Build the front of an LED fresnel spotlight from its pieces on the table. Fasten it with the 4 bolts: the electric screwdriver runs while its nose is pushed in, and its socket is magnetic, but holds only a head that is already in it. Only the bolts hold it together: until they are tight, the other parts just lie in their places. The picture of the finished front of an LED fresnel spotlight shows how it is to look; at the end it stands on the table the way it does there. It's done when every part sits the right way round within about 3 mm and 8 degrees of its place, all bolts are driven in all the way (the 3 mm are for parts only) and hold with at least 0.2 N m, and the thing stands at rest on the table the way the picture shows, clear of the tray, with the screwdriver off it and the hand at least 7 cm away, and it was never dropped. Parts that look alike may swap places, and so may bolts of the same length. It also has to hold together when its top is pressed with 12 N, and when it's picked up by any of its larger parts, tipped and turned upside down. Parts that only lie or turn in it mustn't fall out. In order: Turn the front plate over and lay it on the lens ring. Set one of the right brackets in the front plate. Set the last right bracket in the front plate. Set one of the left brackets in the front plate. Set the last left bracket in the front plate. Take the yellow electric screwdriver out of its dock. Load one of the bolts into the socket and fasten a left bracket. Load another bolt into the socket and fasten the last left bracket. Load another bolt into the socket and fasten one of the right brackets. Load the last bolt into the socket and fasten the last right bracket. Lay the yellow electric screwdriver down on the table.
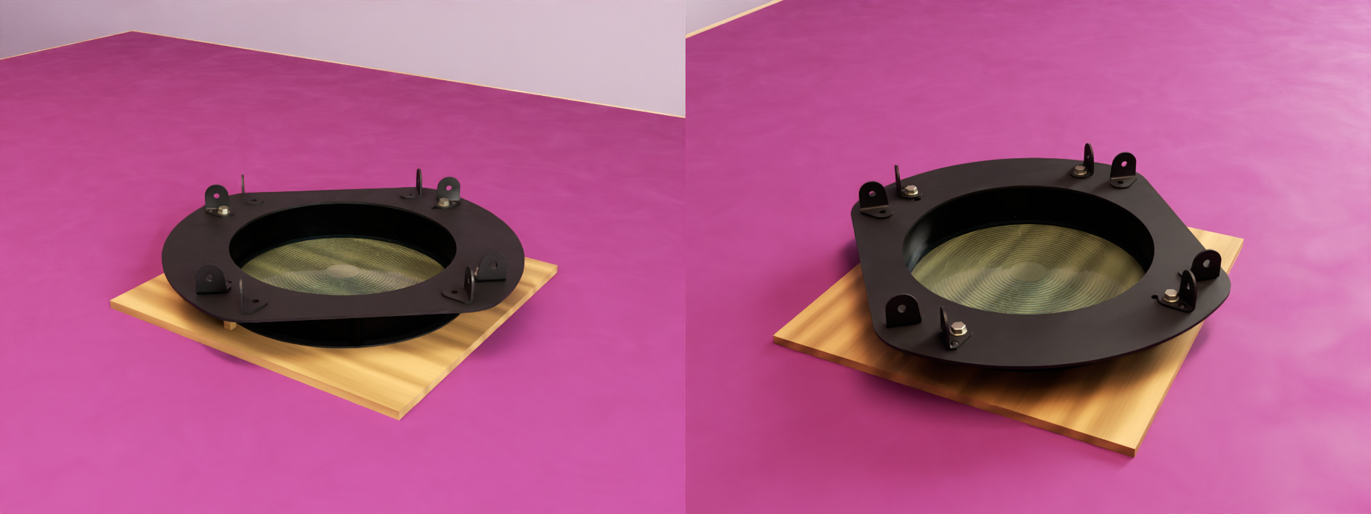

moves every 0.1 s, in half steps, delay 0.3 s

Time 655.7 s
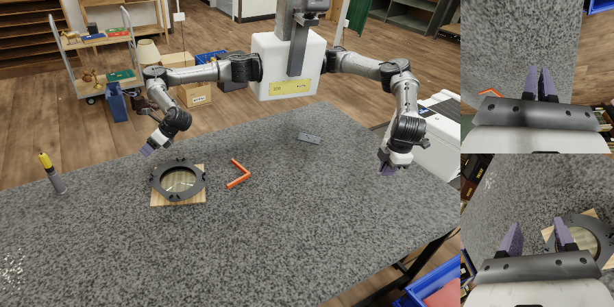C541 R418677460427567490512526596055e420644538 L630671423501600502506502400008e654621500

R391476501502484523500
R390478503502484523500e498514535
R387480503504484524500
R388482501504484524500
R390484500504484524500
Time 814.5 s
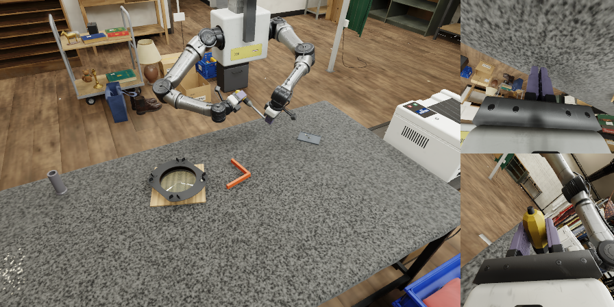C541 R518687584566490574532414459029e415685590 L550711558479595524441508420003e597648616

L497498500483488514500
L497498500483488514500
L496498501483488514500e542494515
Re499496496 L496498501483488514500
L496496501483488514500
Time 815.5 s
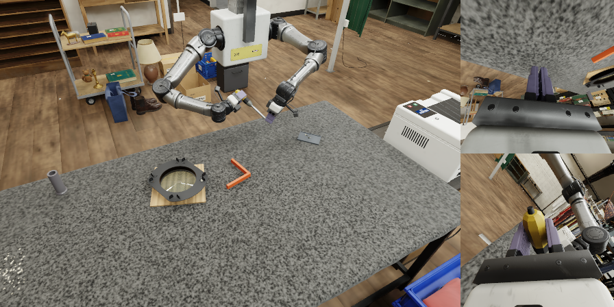C541 R518687584566490574531414460029e415684589 L550711558461592494458477412003e614647623

hold
L494498500499500501500
hold
R503500500500500500500
R501500499
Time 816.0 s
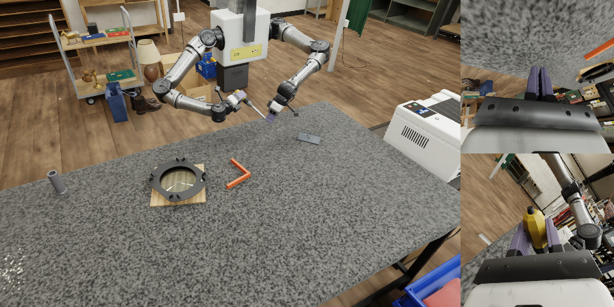C541 R518687584566490574531414460029e415684589 L550711558458590488463470412003e619647625

hold
hold
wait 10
L497498503494496506500
L497498503490492510500
L498498504486490511500
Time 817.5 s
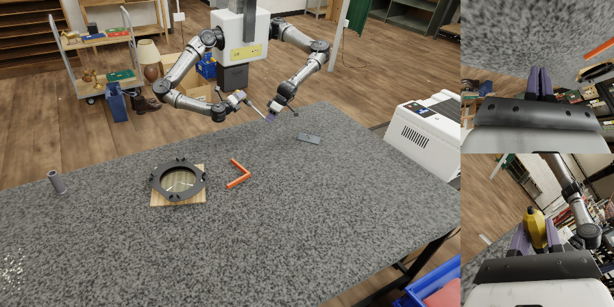C541 R517687584566490574532414460029e415684589 L550711558458590487463470412003e619647625

L497498503484490512500
L496498501484490512500
L496498501484490512500
L496496501484490512500
L496496501486490511500
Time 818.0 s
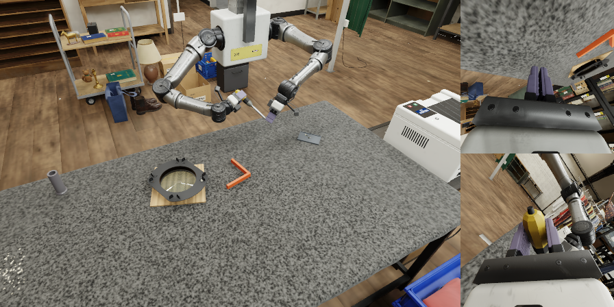C541 R518687584566490575532414460029e415684589 L550711559453585476471459413003e623648628

L496496501486490511500
L497496503486490511500
L497498503
L496498501496500504500
hold
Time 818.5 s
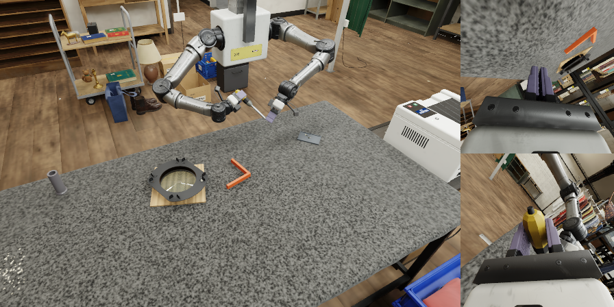C541 R517687584566490574532414460029e415684589 L550711559449576460484446417003e628648631

hold
hold
hold
hold
hold
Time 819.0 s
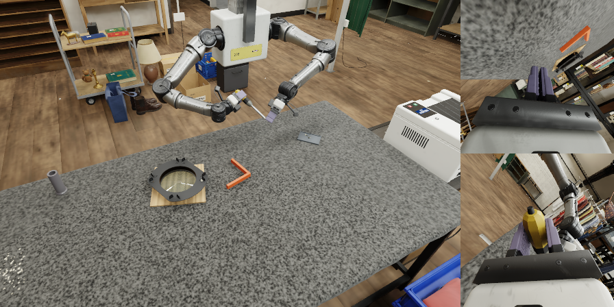C541 R517687584566490574532414460029e415684589 L550711559448573455488442419003e629649632

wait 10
L497498503499500501500
L499498501496496504500
L499498501490494507500e508504506
L497498503486492511500
L496498504484492512500
L494498503484490512500
L493498501484490512500
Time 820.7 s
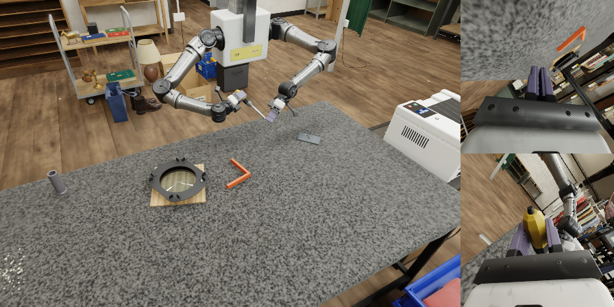C541 R518687584566490575532414460029e415684589 L550711559448569450492438422003e630649633

L494498500484490512500
L496496501484490512500e505586537
L496496501484490512500e499596542
L497498503484490512500e492596544
L497500503488494508500
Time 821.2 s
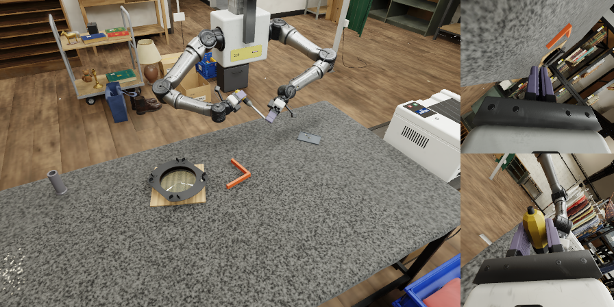C541 R517687584566490574532414460029e415685589 L550711559447557437506428431003e634664639

Le492540518
L497496500
L496496501499500501500
hold
hold
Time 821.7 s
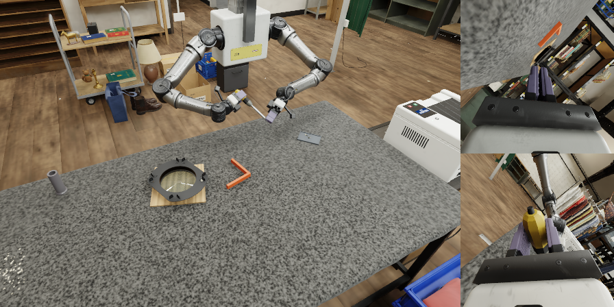C541 R517687584566490574532414460029e415684589 L550711559448548429514423438003e633682647

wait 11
L496498501
L499500499
L504504496
L507506493
L510506493
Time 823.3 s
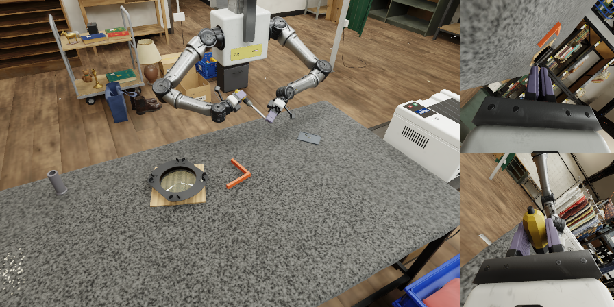C541 R517687584566490574532414460029e415684589 L550711559449547428515423438003e633684648

hold
hold
hold
hold
hold
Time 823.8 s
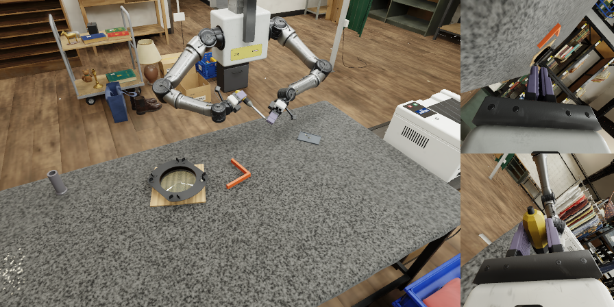C541 R518687584566490574532414460029e415684589 L551712558448547429515423438003e633683648

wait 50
L499502501499502499500
L496500501
L496498501
L496498501
L497498503
L497498503
L497498503
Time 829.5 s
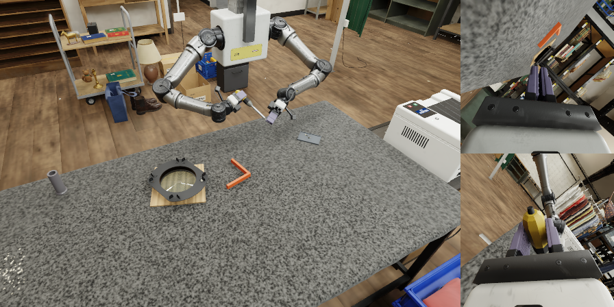C541 R518687584566490574532414460029e415684589 L551712558448547429514422439003e633683648

L496498501504504496500
L497498500512508492500
L500498500514510489500e505434468
L500500500514512489500
L500500500517512489500
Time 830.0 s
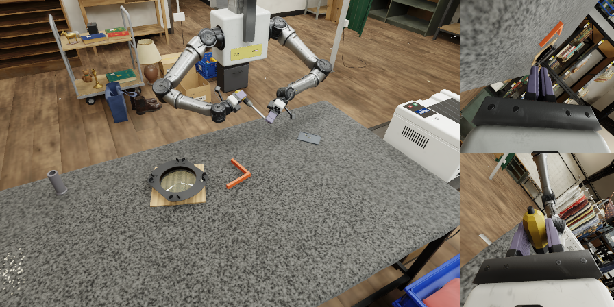C541 R518687584566490574532414460029e415684589 L550711559447549431511423437003e633682647

L499500499517512489500
L499498499517512489500
L499498499516512488500
L500498500516512488500
L500498500516510491500
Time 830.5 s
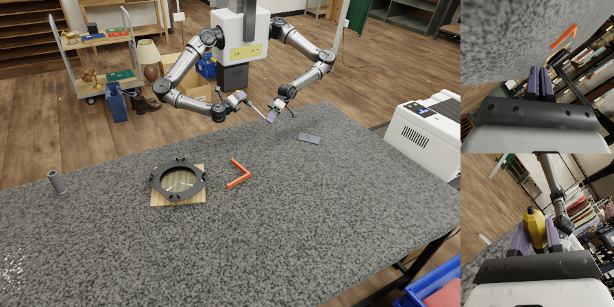C541 R518687584566490574532414460029e415684589 L550711559446563444497432426003e633666639

L499500501511508495500
L499498501504504496500
L499500501
hold
hold
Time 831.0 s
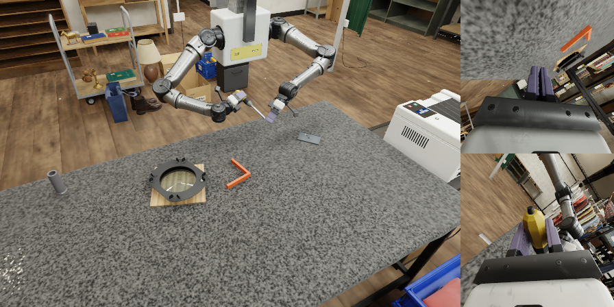C541 R518687584566490574532414460029e415684589 L550711559448574457486442419003e630657634

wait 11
L500500500503500500500
L500500500507504496500
L500498500513510490500
L500498500516512488500
L500500500516512491500
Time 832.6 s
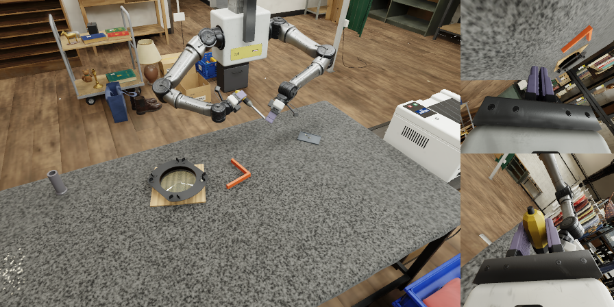C541 R518687584566490574532414460029e415684589 L550711559448574457485443419003e630657634

L497500500516512491500
L497500500517512489500
L499498499516512488500
L499498499516510491500
L500496500516510491500
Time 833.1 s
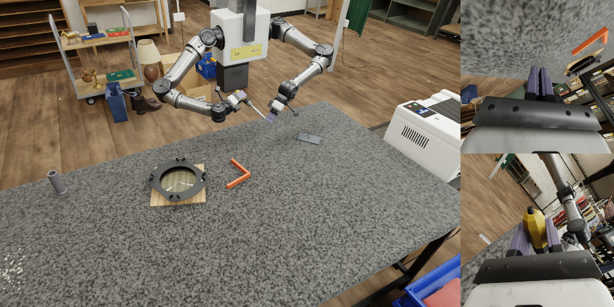C541 R518687584566490574532414460029e415684589 L550711559452583472473456415003e625655630

L500496500514510489500
L500498500
hold
hold
hold
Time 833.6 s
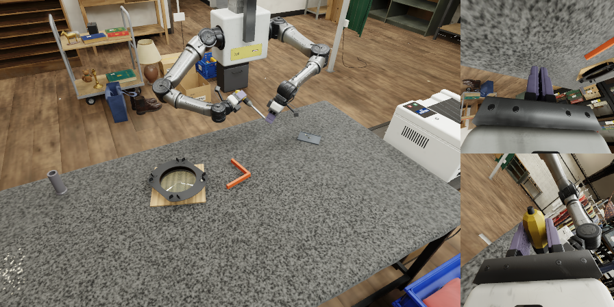C541 R518687584566490574532414460029e415684589 L550711558459590489461471413003e619653626

hold
hold
hold
hold
hold
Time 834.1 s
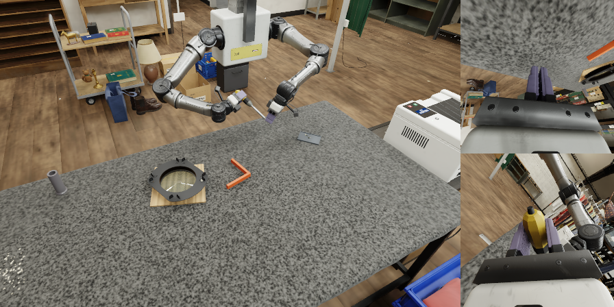C541 R518687584566490574532414460029e415684589 L550711558460591490460473413003e618652625

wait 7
L500500500504504499500
L500500500510508493500
L500500500514510489500
L499500499516510488500
L499500499517512489500e462490481
L499500499517512489500
